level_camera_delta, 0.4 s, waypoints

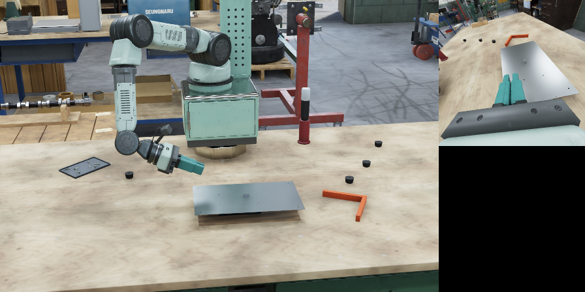R -73 725 1606, 93 38 0, -1 0 -100, 6. Camera 838, -1 38 93, 100 2 0

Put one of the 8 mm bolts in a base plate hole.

R544535494499508487498
